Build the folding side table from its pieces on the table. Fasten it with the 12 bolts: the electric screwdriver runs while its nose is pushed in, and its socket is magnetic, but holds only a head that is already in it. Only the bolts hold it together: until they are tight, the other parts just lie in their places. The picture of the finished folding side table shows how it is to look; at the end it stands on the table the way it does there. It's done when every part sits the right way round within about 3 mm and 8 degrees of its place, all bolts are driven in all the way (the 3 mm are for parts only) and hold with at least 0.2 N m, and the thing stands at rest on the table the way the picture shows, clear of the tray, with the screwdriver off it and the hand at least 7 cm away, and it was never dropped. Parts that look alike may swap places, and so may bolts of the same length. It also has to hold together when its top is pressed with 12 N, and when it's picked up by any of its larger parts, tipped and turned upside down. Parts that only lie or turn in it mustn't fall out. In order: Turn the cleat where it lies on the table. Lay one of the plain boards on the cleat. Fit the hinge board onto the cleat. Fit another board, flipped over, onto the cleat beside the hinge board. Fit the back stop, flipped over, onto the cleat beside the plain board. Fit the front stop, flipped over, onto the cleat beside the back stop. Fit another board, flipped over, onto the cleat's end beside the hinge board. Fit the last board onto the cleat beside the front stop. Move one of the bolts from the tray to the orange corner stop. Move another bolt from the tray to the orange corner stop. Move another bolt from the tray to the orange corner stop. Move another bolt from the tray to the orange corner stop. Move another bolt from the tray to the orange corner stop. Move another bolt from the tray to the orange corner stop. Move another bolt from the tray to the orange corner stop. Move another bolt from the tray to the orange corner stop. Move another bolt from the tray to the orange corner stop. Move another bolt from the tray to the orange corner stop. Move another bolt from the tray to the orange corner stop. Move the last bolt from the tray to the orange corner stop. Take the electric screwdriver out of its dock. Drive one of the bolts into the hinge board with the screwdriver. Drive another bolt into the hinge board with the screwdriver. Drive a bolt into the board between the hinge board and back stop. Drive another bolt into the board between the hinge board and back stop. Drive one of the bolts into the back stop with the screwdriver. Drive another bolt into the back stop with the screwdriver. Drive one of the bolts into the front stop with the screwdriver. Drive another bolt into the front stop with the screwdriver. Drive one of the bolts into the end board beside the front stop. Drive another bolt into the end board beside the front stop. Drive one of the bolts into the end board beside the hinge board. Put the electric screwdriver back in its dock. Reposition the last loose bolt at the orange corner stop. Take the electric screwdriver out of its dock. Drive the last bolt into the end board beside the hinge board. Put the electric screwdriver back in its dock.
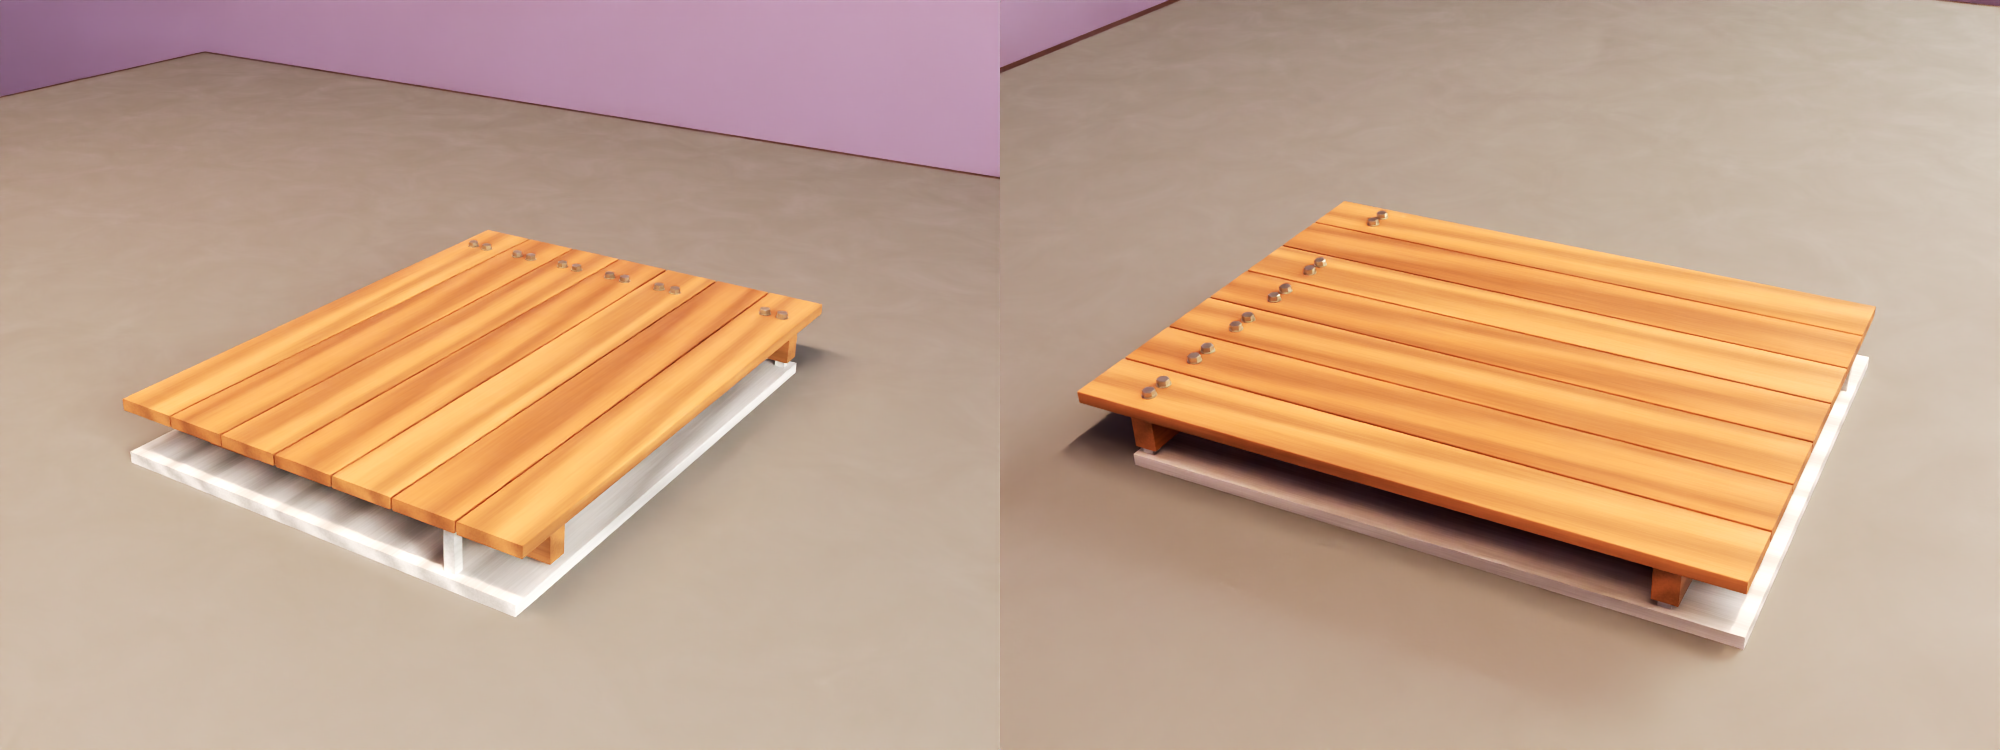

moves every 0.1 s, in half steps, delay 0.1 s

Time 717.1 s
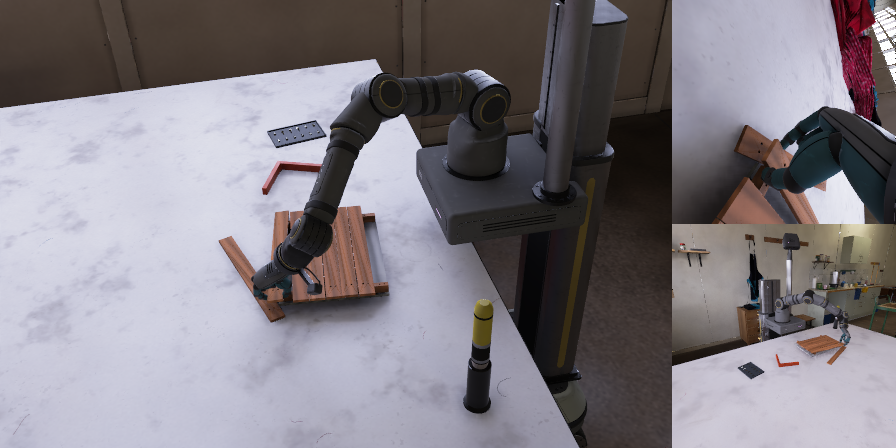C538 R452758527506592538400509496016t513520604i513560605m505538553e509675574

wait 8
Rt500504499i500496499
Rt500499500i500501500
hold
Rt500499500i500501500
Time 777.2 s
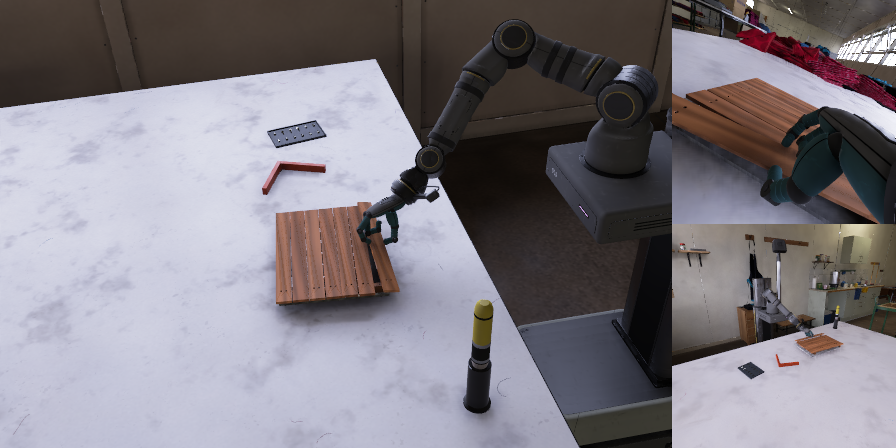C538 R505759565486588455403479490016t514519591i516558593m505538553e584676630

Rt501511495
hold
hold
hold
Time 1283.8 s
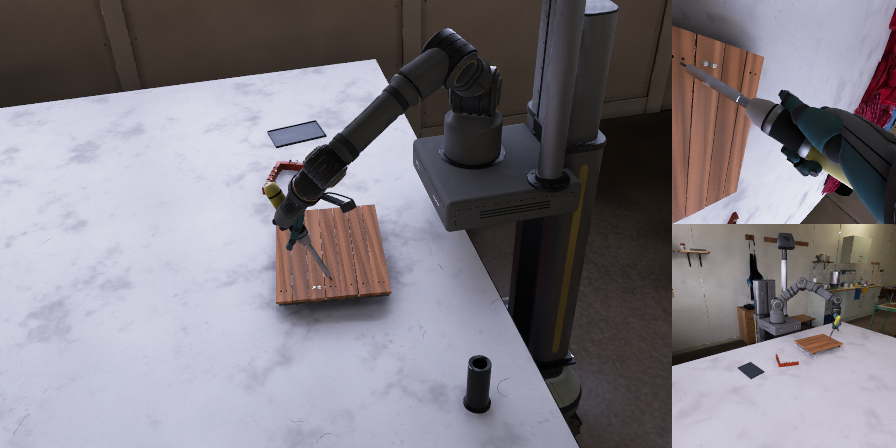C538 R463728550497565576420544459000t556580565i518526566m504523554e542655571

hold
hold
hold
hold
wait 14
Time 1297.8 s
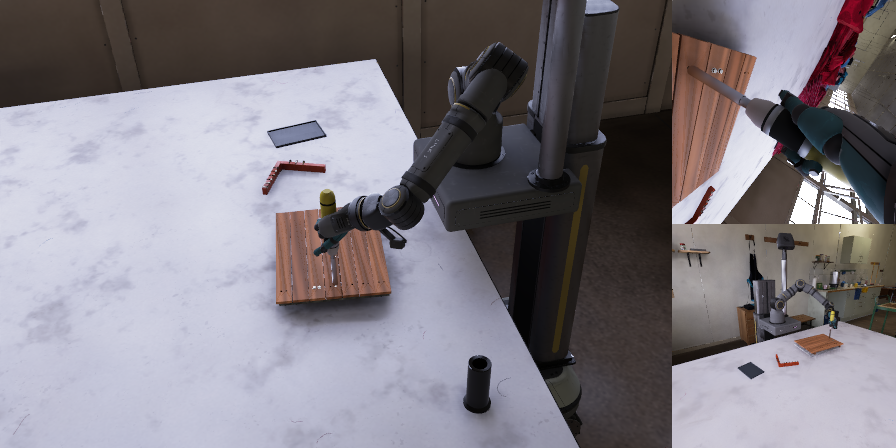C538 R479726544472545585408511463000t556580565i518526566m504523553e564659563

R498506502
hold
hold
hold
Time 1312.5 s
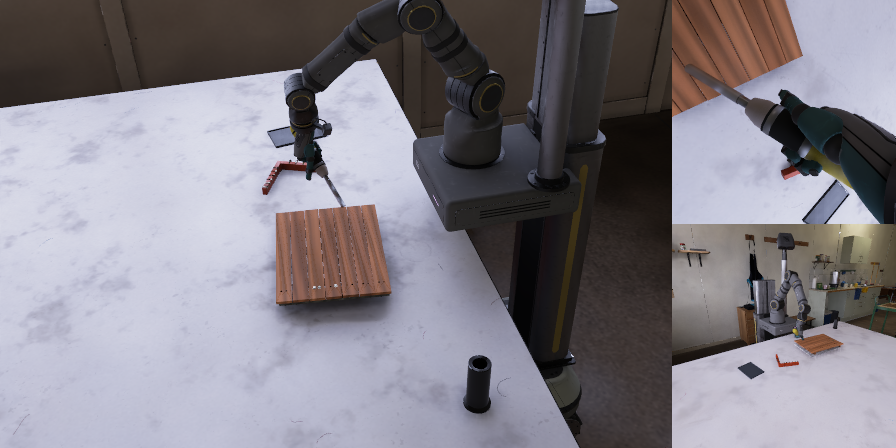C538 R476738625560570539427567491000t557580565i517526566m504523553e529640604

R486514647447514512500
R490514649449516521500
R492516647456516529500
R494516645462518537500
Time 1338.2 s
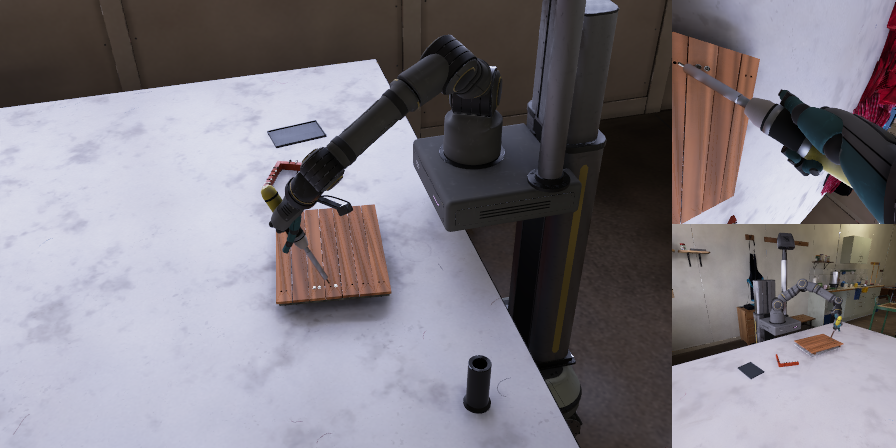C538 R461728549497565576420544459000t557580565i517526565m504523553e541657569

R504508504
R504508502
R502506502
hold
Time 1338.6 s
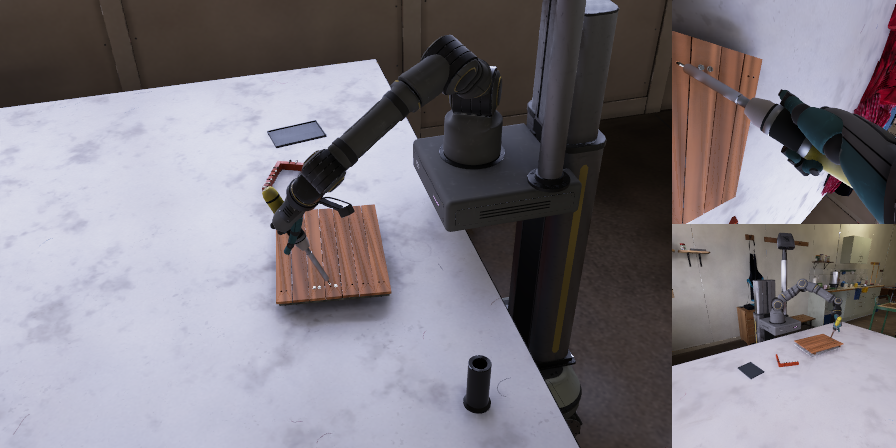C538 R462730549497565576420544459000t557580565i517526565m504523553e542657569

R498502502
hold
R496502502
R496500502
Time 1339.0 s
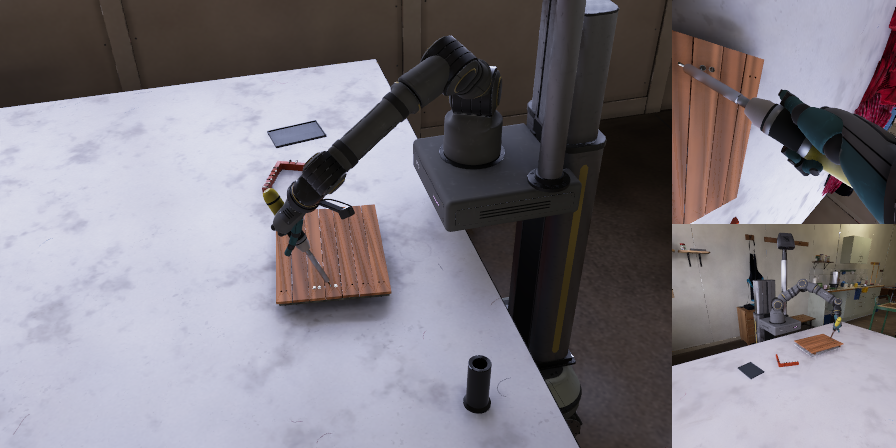C538 R462730549497565576420544459000t557580565i517526565m504523553e541657568

R496500502
R494500502
hold
R496500502498498502500
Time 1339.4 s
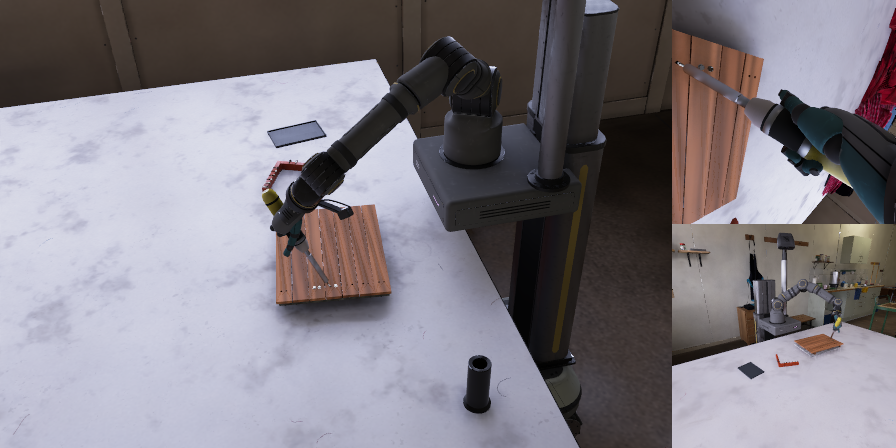C538 R461731549497565576420544459000t557580565i517526565m504523553e541657568

R510492497503500512500
R525482490508500524500
R539476485512500535500
R549474483515500541500e586510470
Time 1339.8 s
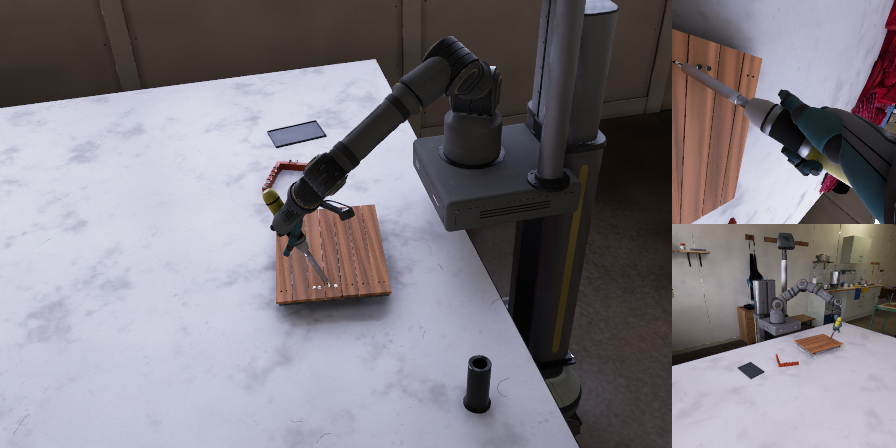C538 R463730549493564577417539460000t557580565i517526565m504523553e546657567

R553476482517500543500
R555476480517500543500
R557478478517500543500
R555482480515500543500
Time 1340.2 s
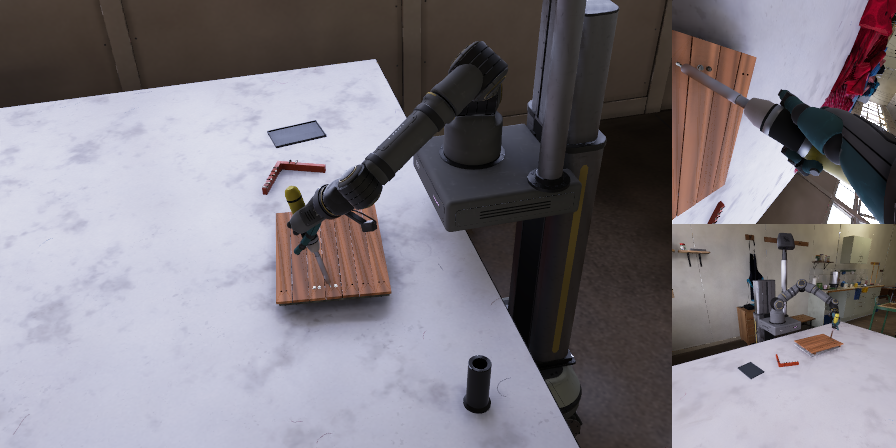C538 R469726546481555581411526462000t557580565i517526565m504523553e556659563

R543488485510500533500
hold
R512496497
hold
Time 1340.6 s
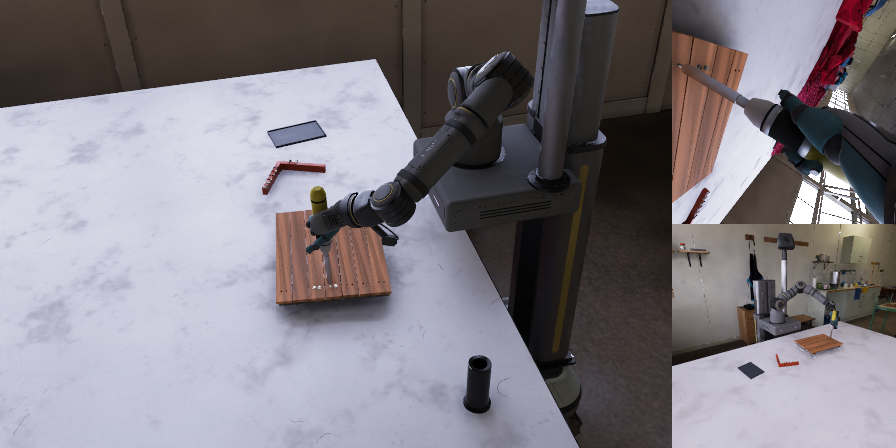C538 R476724543471544585408510463000t557580565i517526565m504523553e567663560

R500498500500500500500
hold
hold
hold
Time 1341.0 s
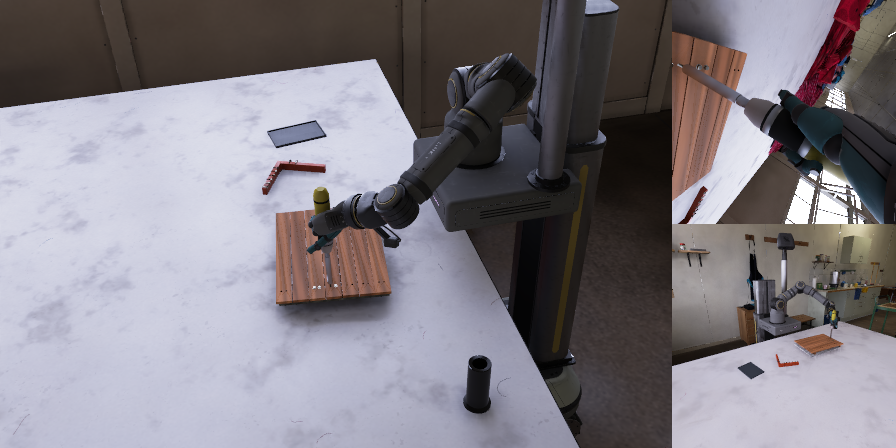C538 R477724543471544585408510463000t557580565i517526565m504523553e567664560

hold
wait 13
R500502502
R500506502
R500510502
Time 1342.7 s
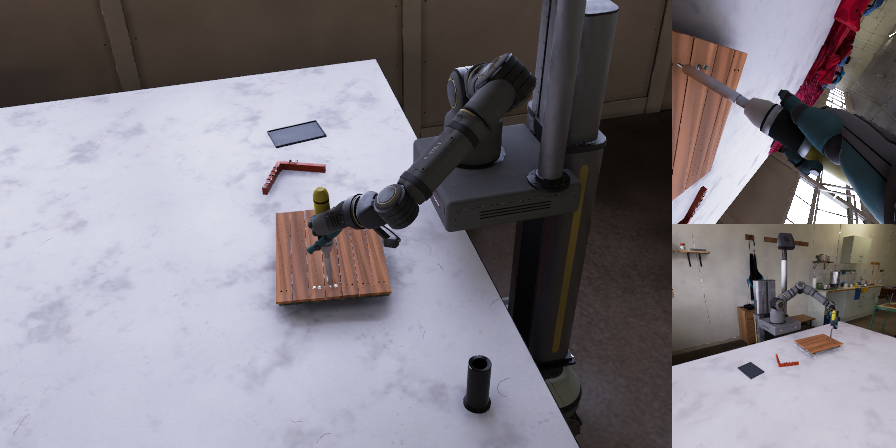C538 R477724543471543585408510463000t557580565i517526565m504523553e567664560

R500514502
R498514502
R498516500
hold
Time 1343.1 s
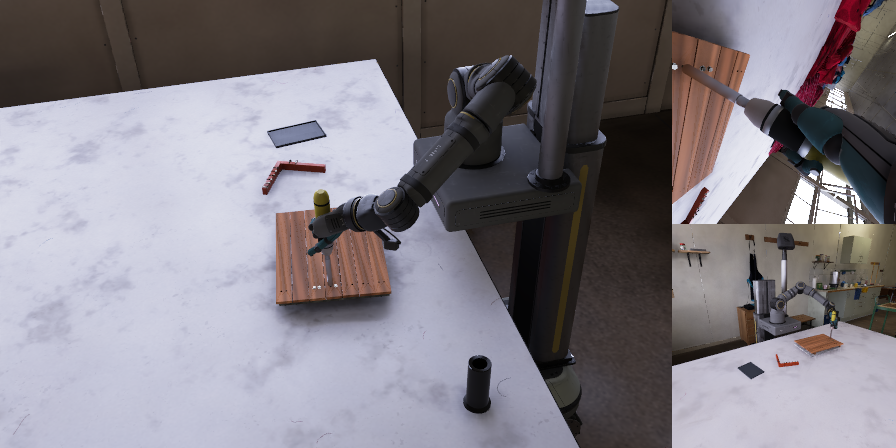C538 R477726543471544585408510463000t557580565i517526565m504523553e567664560

R500508500
hold
hold
hold
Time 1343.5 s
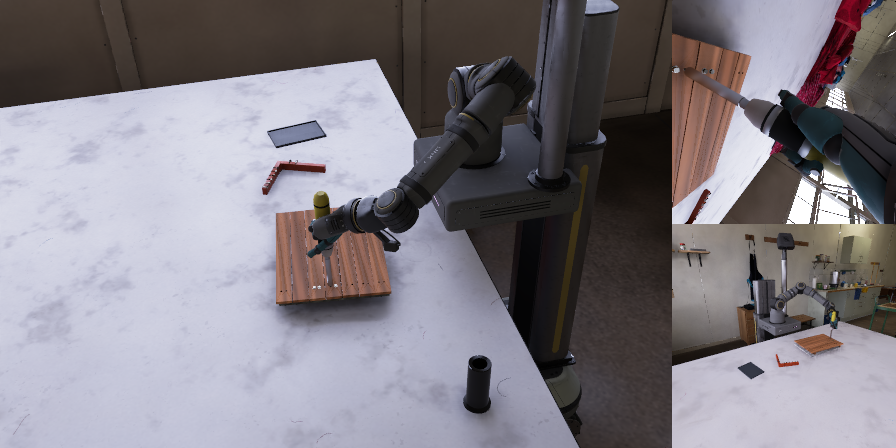C538 R477727543471544585408510463000t557580565i517526565m504523552e567665560

hold
hold
hold
R500506502
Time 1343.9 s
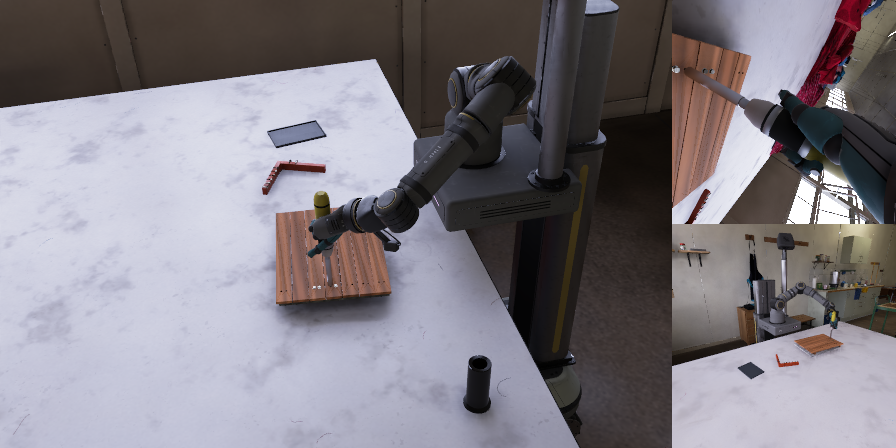C538 R477726543471544585408510463000t557580565i517526565m504523552e567665560

hold
hold
hold
hold
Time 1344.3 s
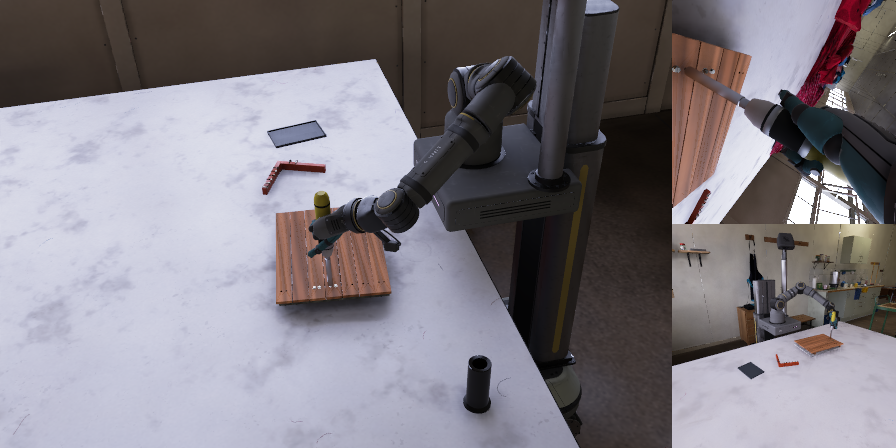C538 R477727543471544585408510463000t557580565i517526565m504523552e567665560

hold
R498506500
hold
hold
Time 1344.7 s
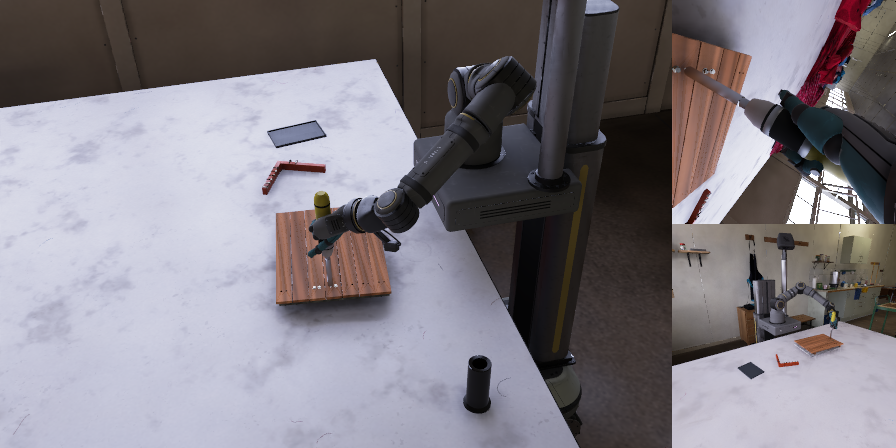C538 R477727543471544585408510463000t557580565i517526565m504523552e567665560

hold
hold
hold
hold
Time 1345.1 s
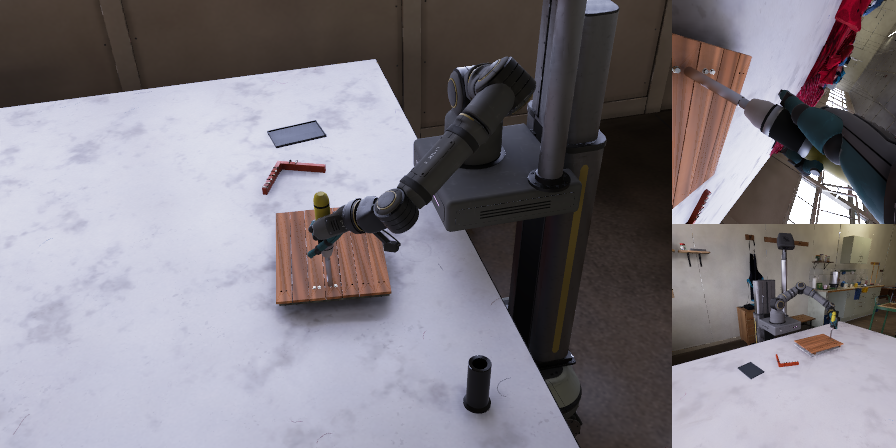C538 R477727543471544585408510463000t557580565i517526565m504523552e567665560

hold
hold
R500506502
hold
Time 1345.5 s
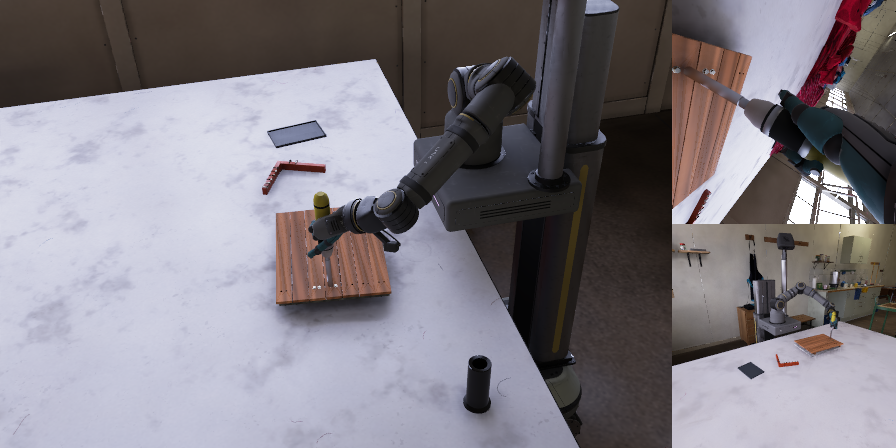C538 R477727543471544585408510463000t557580565i517526565m504523552e567665560

hold
hold
hold
R500506500
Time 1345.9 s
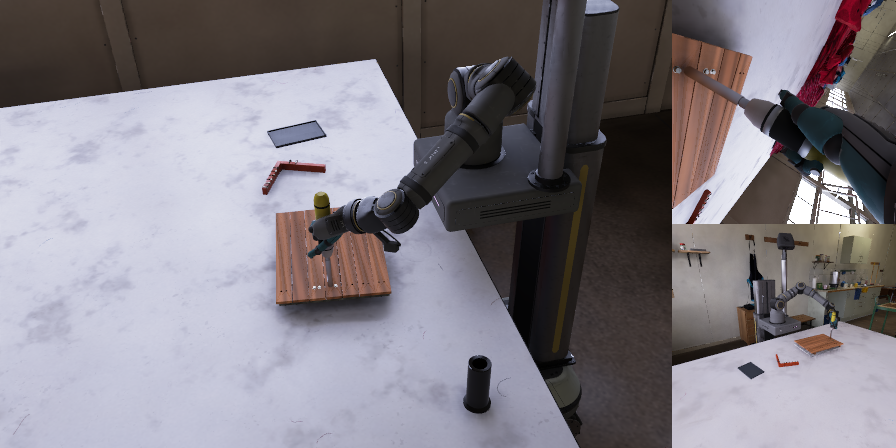C538 R477727543471544585408510463000t557580565i517526565m504523552e567665560

hold
hold
hold
hold
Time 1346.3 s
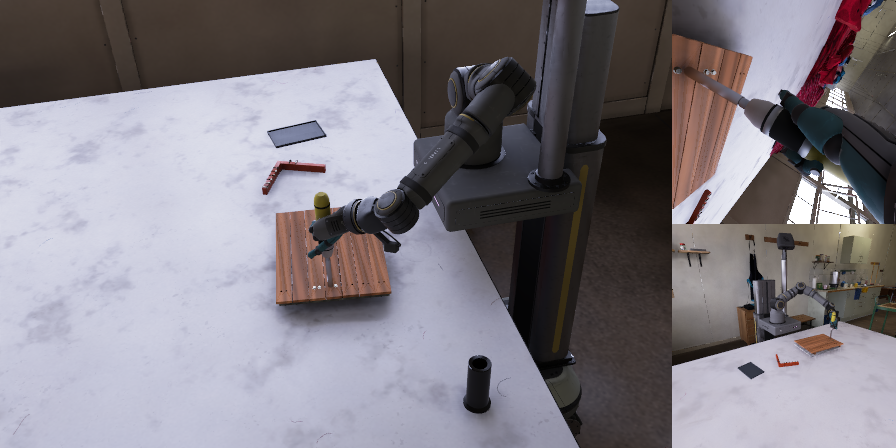C538 R477727543471544585408510463000t557580565i517526565m504523552e567665560

hold
hold
hold
R498506500
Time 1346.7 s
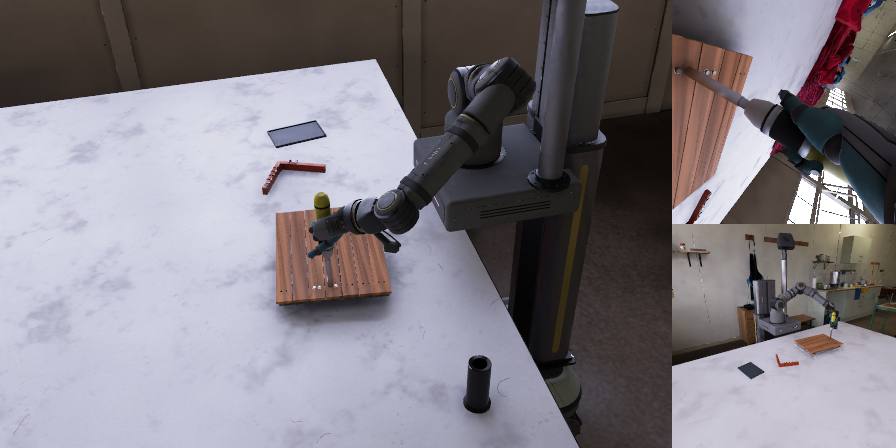C538 R477727543471544585408510463000t557580565i517526565m504523552e567665559

hold
hold
R500506502
hold
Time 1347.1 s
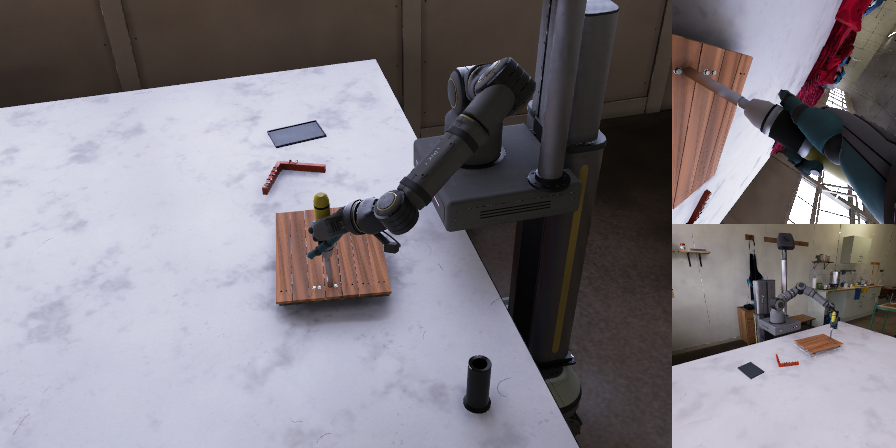C538 R476727543471544585408510463000t557580565i517526565m504523552e567665559

hold
hold
hold
Re449466518
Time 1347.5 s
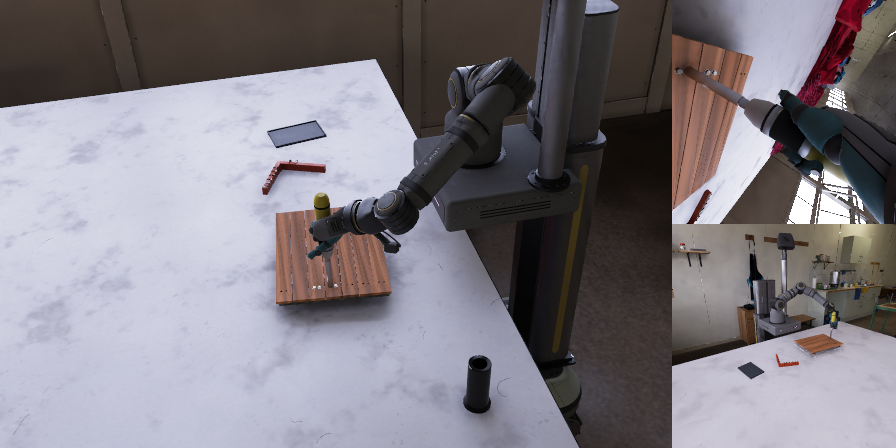C538 R477728543471544585408510463000t557580565i517526565m504523552e567665559

Ri501499492
hold
hold
R500504500
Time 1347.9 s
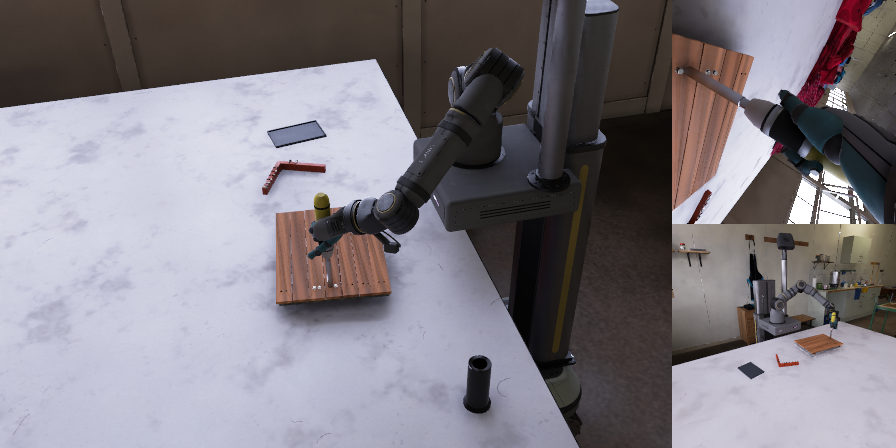C538 R477728544471544585408510463000t557580565i518526565m504524553e561661562

R498506500502502500500
hold
hold
hold
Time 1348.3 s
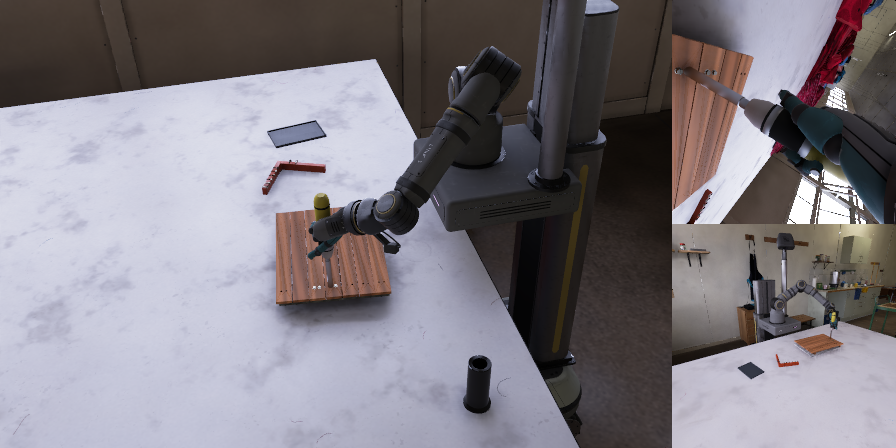C538 R477728543471544585407510464000t557580565i518526565m504523553e560661562

R500504502502500500500
hold
hold
hold
R500506500
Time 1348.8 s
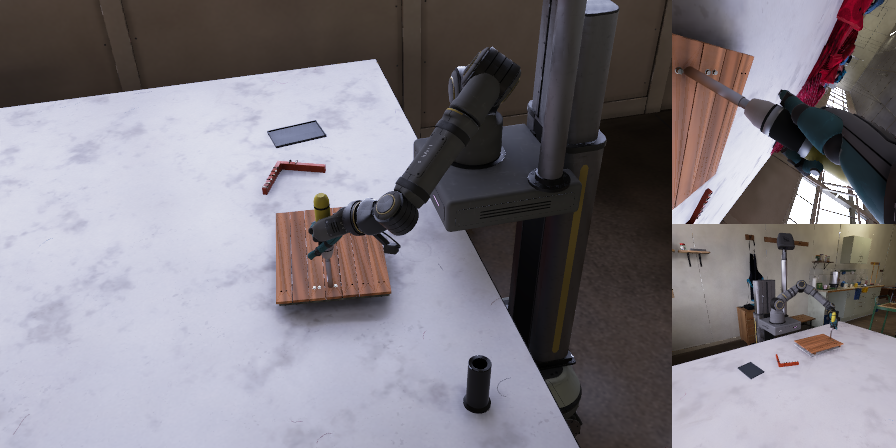C538 R477728543472544585407510464000t557580565i518526565m504523553e560661562

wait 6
Re490498501
hold
hold
hold
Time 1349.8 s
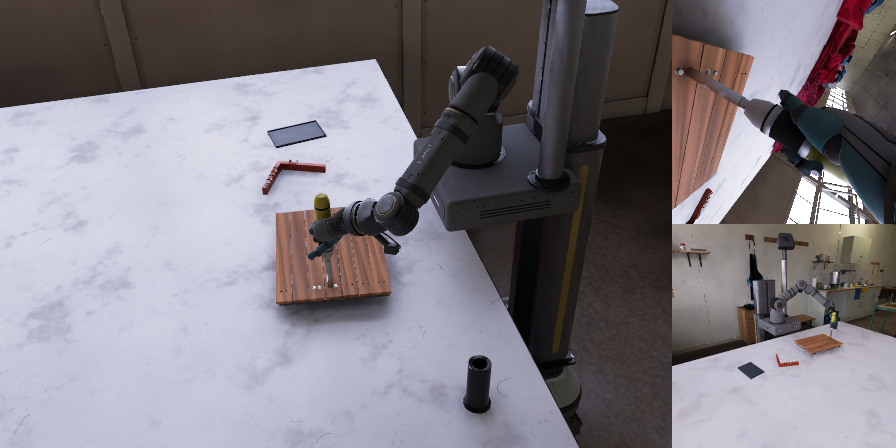C538 R477728543472544585407510464000t557580565i518526565m504523553e559660562

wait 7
R498504502
R498500502
R498496504500500500500
R503498516488500503500
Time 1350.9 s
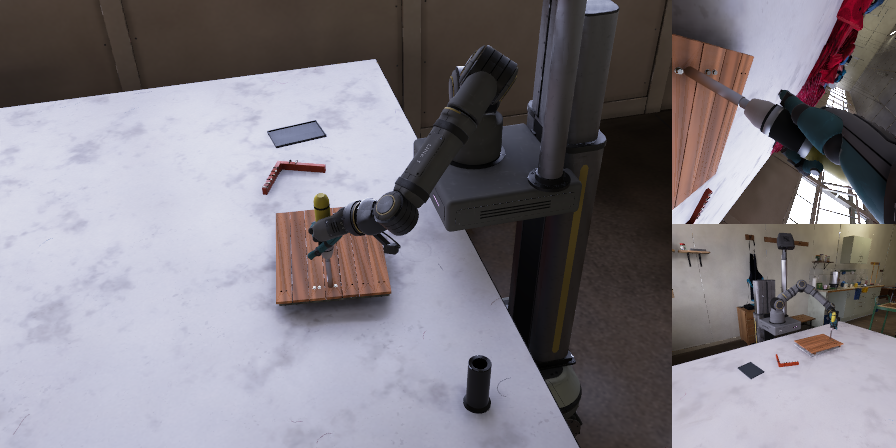C538 R477727543472544585407510464000t557580565i518526565m504523553e559660562

R506504532474500506500
R509512545464500508500
R510518551459500511500
R510522551457500511500
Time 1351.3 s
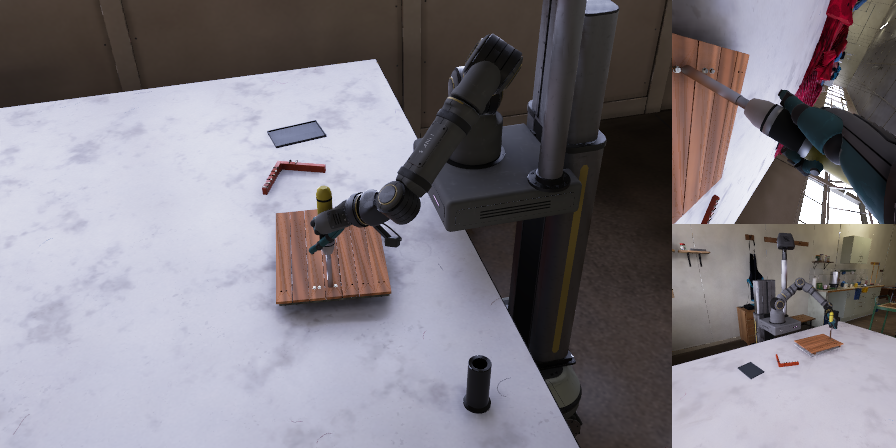C538 R477728547470553579407503463000t557580565i518526565m504524553e561656565

R510524551457500509500
R507526546459500509500
R507524540462500507500
R506516530472502506500
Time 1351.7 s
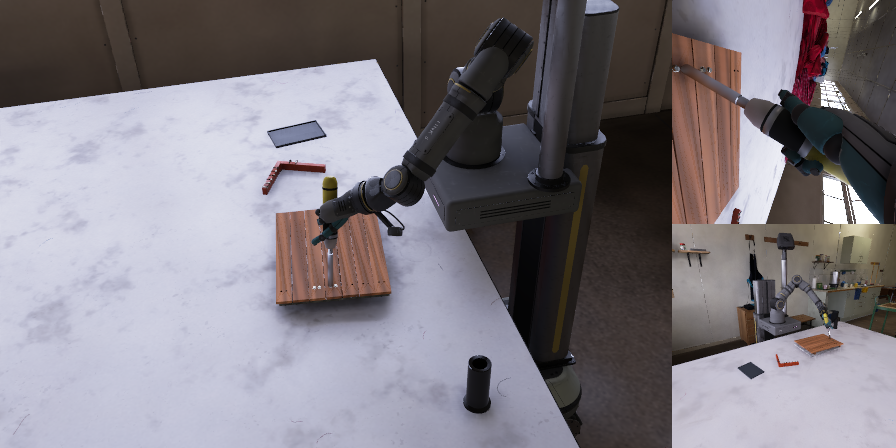C538 R479732555466569564407488464000t557580565i518526565m504524553e568650570

R505506522482502503500
R503496514
R503486512
R503474512
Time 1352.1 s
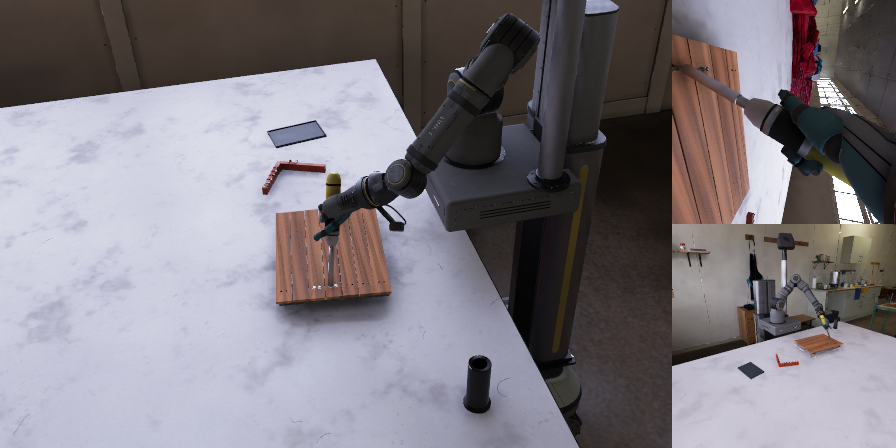C538 R480733557465573558407484466000t557580565i518526565m504524553e570649571

R503468512
R503472508500500500500
hold
hold
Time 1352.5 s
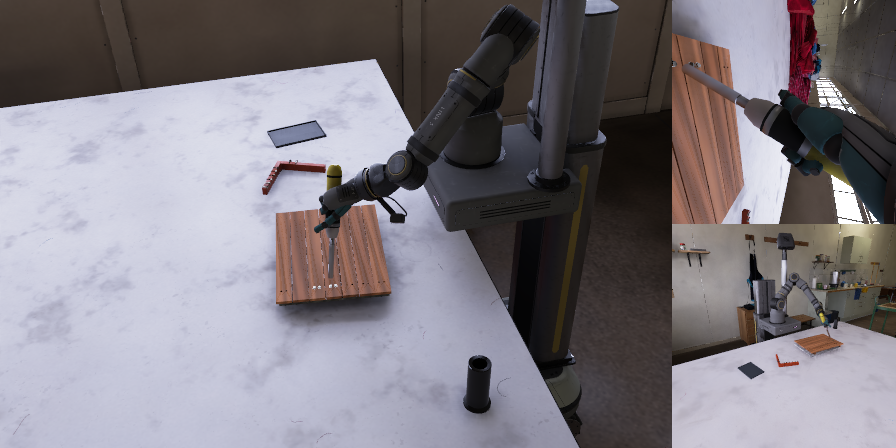C538 R480729558465573559408484466000t557580565i518526565m504524553e570646575

hold
R498498502
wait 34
R498496506500500498500
R497494516502504494500
R494490534505510488500
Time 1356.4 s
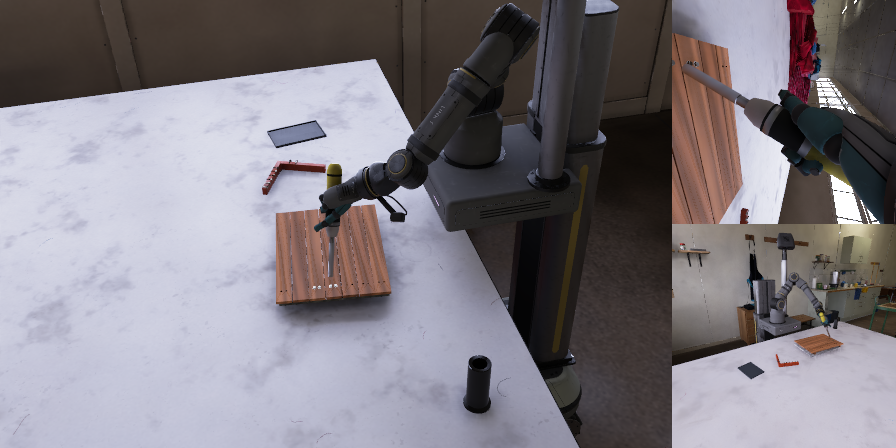C538 R480729559465573559407484466000t557580565i518526565m504524553e570645575

R488486561508518477500
R484482587512526467500
R479486608513530459500
R478490622511532453500
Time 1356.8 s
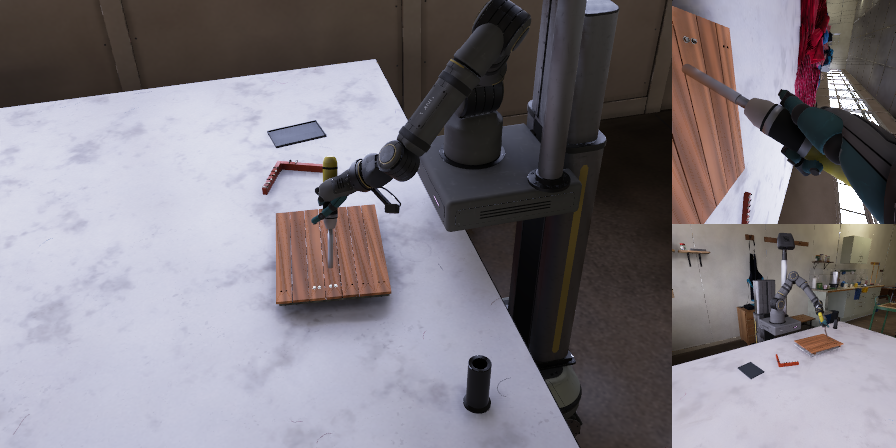C538 R479728566477573564404494472000t557580565i518526565m504524553e565642579

R479498626507532451500
R479504628499530450500
R479510630493528450500
R479514634487526453500
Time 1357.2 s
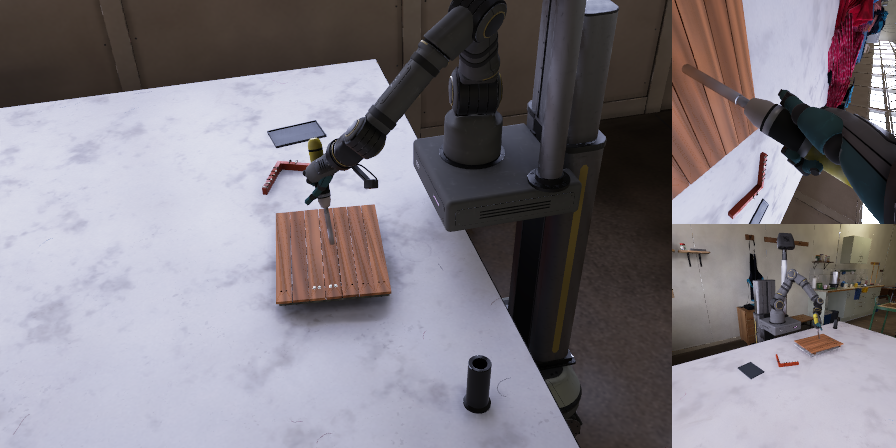C538 R477727585506572569402519489000t557580565i518526565m504524553e555638586

R479518636483524455500
R479522638477522459500
R479526636471520464500
R481532638468520468500
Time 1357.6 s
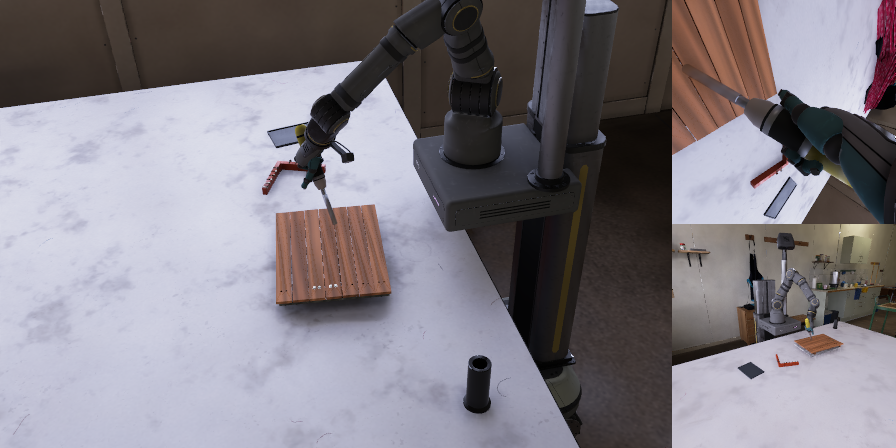C538 R475730605533572561409542499000t557580565i518526565m504524553e545637592

R483536637464518474500
R483540639463516481500
R485540639459516487500
R486538641459516493500
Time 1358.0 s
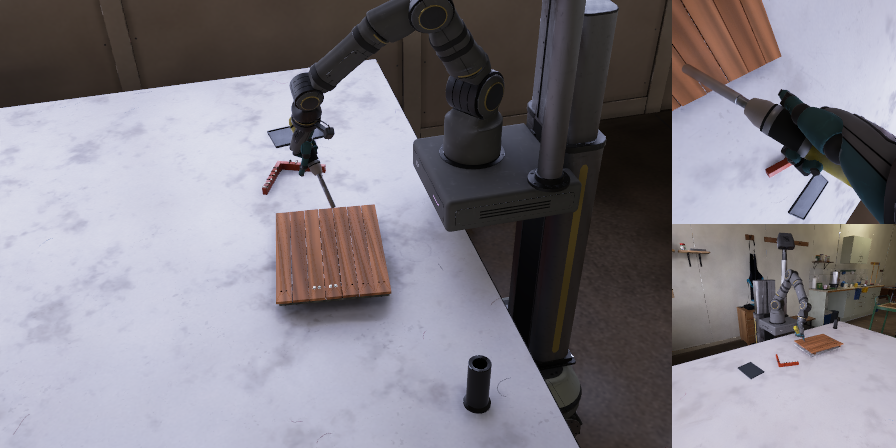C538 R473736625550574544417556500000t557580565i518526565m504524553e534639600

R488532641458516501500
R488526643459516509500
R490520643461516515500
R490516643463516521500
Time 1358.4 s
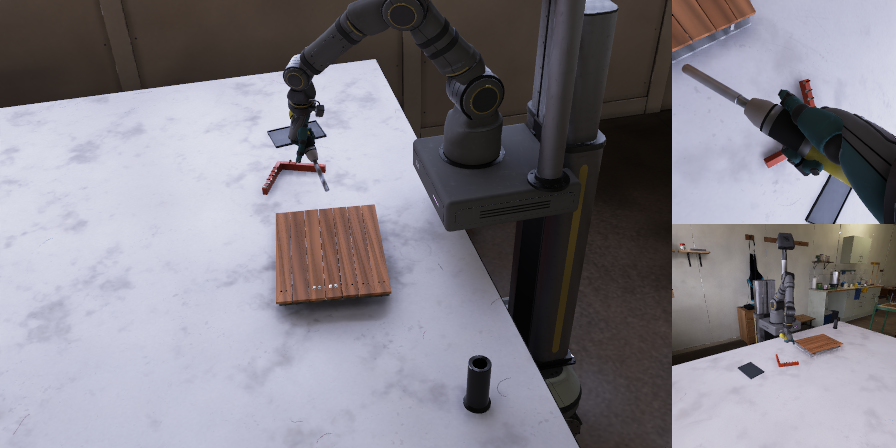C538 R472741646555580522419558494000t557580565i518526565m504524553e524642614

R490514641468516526500
R489512639470518532500
R491512637476518536500
R491512635481520539500
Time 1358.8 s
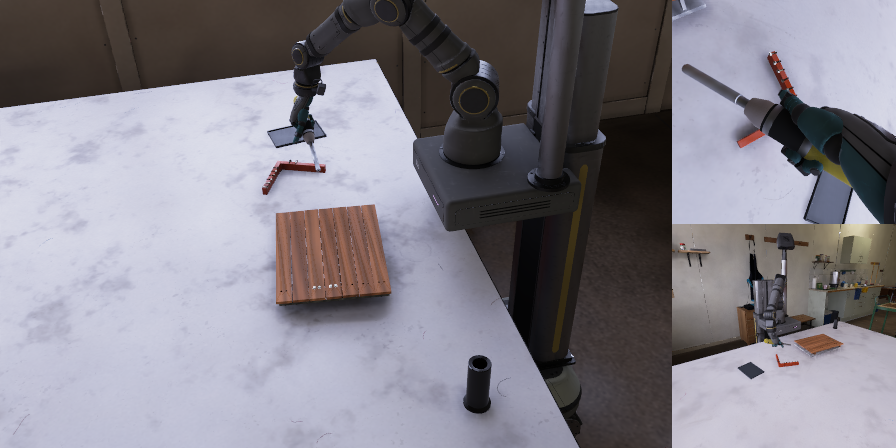C538 R469744666547588502412547492000t557580565i518526565m504524553e520646631

R491514631487522543500e512532591
R493516627493524545500
R494516623499526544500
R496520613503524542500
